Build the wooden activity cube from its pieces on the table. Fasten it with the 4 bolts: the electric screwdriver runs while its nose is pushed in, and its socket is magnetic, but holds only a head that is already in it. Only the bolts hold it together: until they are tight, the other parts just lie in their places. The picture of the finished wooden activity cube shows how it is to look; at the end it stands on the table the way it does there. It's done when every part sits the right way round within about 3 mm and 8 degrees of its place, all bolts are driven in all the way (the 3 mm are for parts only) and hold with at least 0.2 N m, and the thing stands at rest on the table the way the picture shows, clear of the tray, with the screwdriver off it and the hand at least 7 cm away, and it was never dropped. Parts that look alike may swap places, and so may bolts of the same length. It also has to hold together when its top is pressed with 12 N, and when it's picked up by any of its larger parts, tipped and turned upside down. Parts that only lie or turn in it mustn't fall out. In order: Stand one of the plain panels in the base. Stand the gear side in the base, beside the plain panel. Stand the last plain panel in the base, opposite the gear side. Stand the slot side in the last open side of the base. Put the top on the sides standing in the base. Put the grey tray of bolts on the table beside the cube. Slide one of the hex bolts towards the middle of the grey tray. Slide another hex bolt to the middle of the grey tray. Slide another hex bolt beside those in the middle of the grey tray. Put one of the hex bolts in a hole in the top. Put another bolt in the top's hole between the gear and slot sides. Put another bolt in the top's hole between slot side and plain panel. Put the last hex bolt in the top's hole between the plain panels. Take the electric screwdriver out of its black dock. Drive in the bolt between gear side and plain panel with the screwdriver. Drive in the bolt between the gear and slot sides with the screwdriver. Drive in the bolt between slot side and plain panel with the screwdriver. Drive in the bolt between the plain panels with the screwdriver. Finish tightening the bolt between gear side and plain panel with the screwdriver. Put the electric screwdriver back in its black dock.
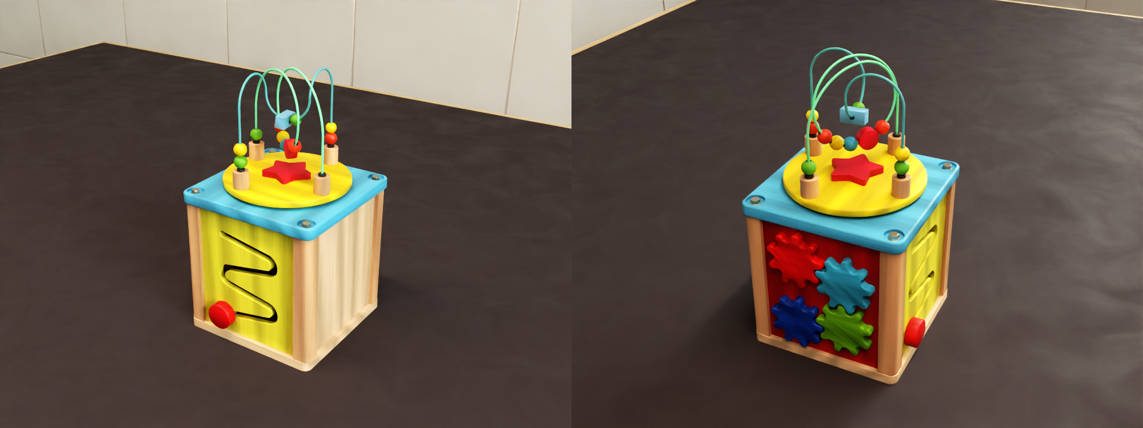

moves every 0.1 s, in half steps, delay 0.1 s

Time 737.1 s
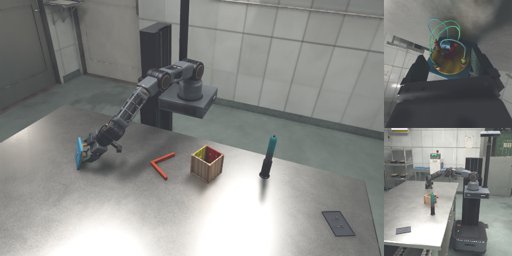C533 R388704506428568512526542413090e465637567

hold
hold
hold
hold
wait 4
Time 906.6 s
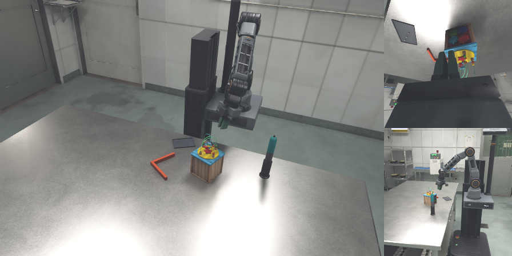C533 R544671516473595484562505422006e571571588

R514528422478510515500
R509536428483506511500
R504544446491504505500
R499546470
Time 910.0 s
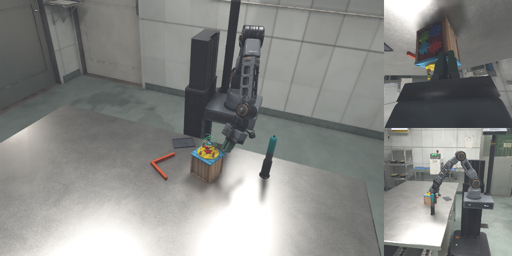C533 R546688499462589473557499418006e570580567

hold
hold
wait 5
R500504500
R500500500
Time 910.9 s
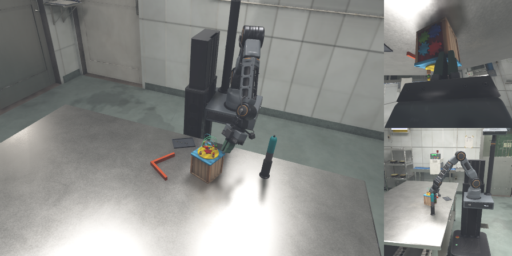C533 R546688499462588473557499418006e570580567

R500498500
hold
R500500500
R500504500
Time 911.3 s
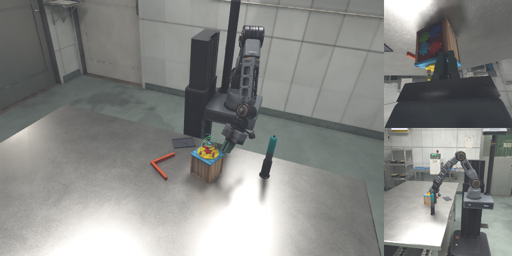C533 R546688499462589473557499418006e570580567

hold
R501504501
hold
hold
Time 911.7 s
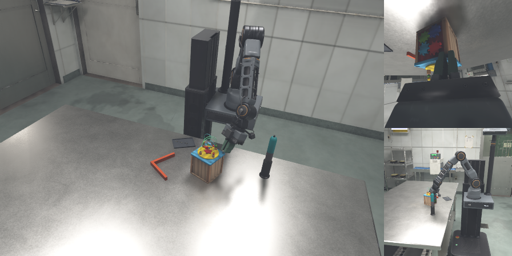C533 R546689499462588473557499418006e570580567

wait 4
R499500501
R500498503
hold
hold
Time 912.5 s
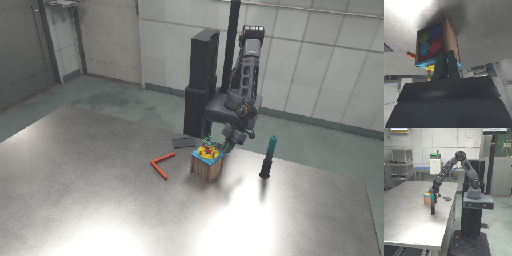C533 R546688499462589473557499418006e570580568

R501502499
R500504500
R500504500
hold
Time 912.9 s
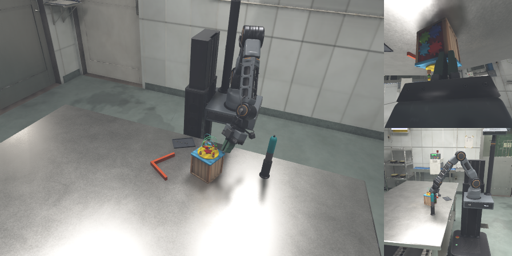C533 R546688499462589473557499418006e570580567

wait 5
R500502500
R499500499
R497498500
hold
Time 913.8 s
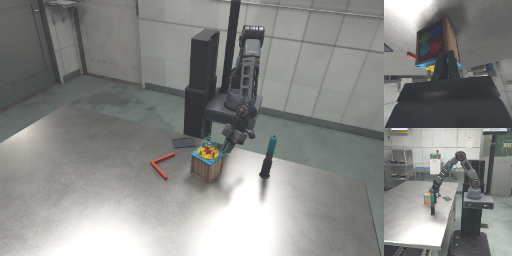C533 R546688499462589473557499418006e570580567

R500500500
R500504500
R500504500
R500504500
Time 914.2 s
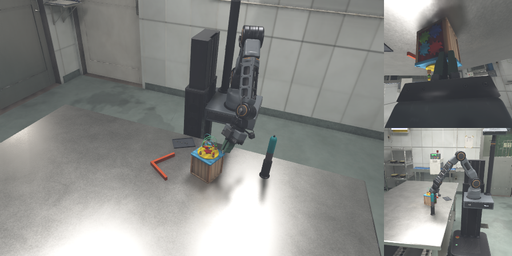C533 R546688499462589473557499418006e570580567

hold
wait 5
R500502500
R500498500
R503498500
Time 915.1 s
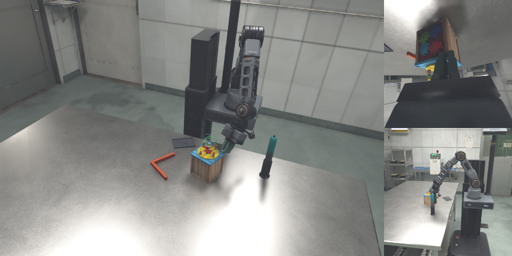C533 R546688499462589473557499418006e570580567

hold
R501502499
R500506500
hold
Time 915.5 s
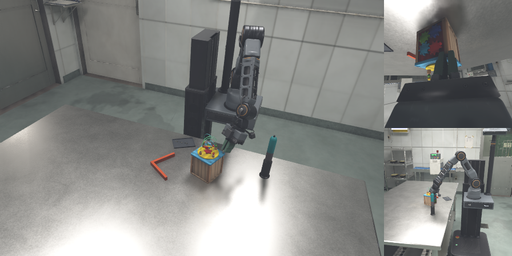C533 R546689499462589473557499418006e570580567

hold
hold
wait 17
R500504500
R501506501
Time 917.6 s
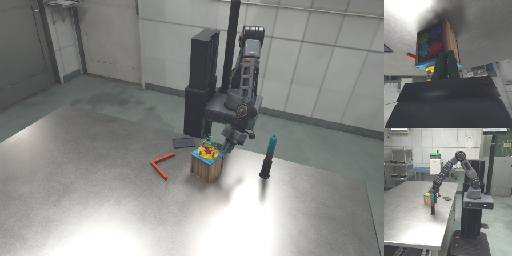C533 R546690499463589473557499418006e570580567

hold
R500502500
hold
hold
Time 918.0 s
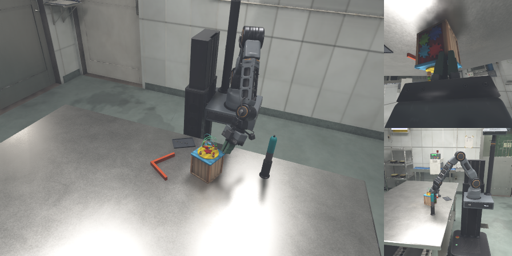C533 R546690499463589473557499418006e570581566

hold
R500500500500500500514
R500500500500500500509
hold
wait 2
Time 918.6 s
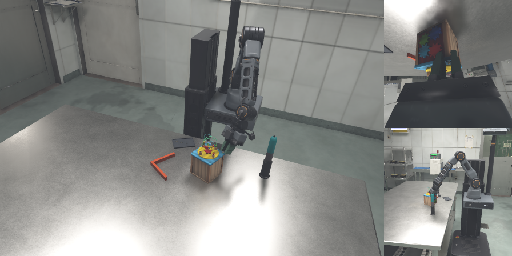C533 R546690499463589473557499418016e570581566

hold
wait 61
R503492503
R507470504
R511448509500500500518
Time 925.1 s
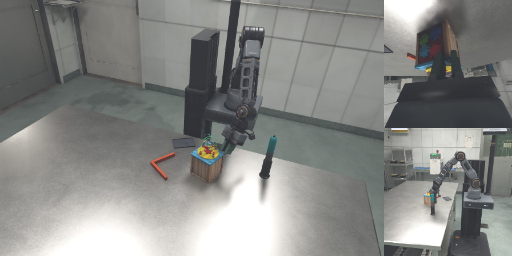C533 R547689499462589473557499418015e571579568

R511432512
R507430513504496501500
R498440516513488502500
R491456520523480500500
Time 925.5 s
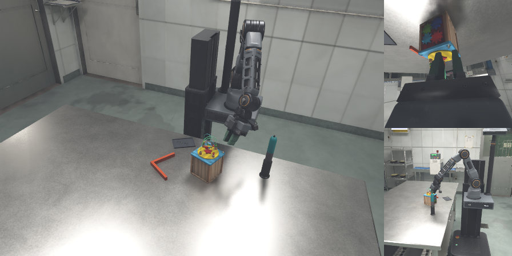C533 R548675502462589474559501419028e572574579

R485472522525474501500
R481484524527472502500
R477490525528472501500
R473494526530474502500
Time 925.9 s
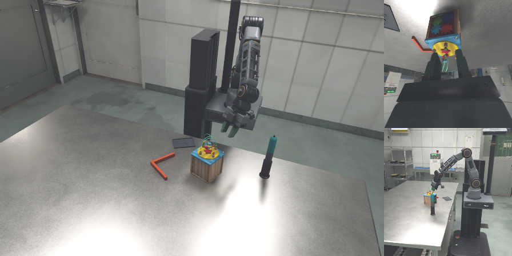C533 R545669507465592484572516433033e571573582

R470498529528474503500
R468502530527472502500
R467504532528472501500
R464506535528474501500
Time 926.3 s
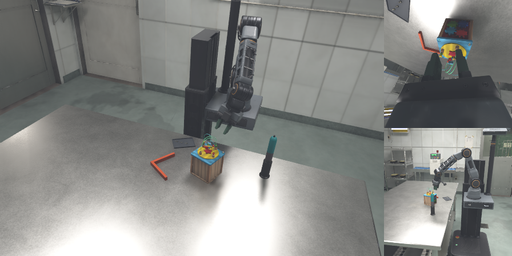C533 R538669514466594498585530456033e569573582

R464508535527474502500
R462510536527472502500
R458512537530472502500
R455512540528474503500
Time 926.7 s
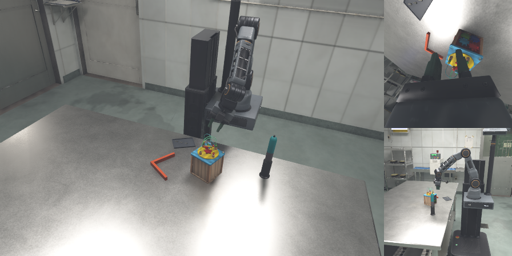C533 R531671520465593509590536478033e566574581

R455514540527474502500
R455516540527472502500
R454518539528472501500
R453520537528474503500
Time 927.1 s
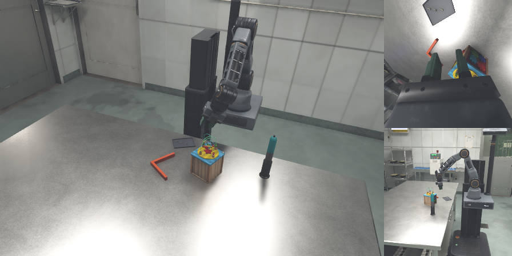C533 R521674529461590520592539504033e563575579

R454522539528474503500
R455524537527472502500
R455524537527472502500
R455526537527474502500
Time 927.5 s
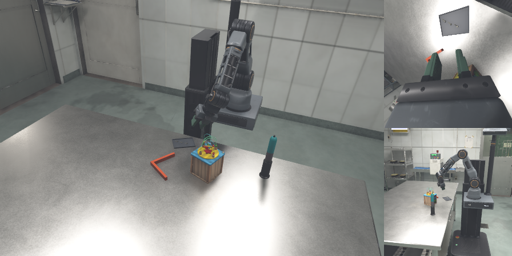C533 R511679537455584529588537530033e559577576

R457528536527474502500
R458528532527472502500
R461528529528472503500
R465528528528474503500
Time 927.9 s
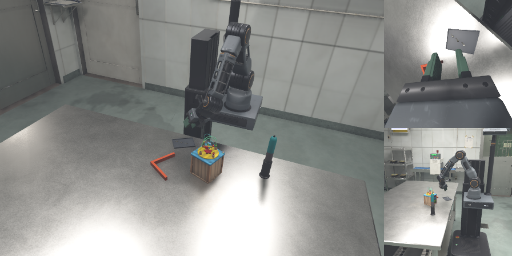C533 R501686545446576536578528556033e553581572

R466528525527474502500
R467528523527472502500
R470532523528472501500
R473534521527474502500
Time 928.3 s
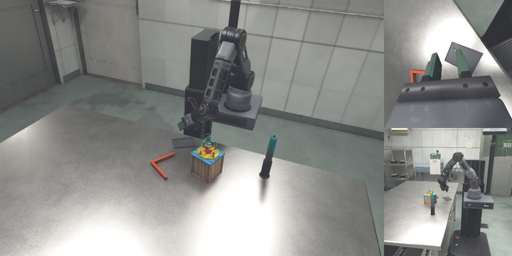C533 R495692550439569539566517573033e548586567

R473538518527474502500
R476544515524476502500
R481552512518482502500
R489556508510488502500
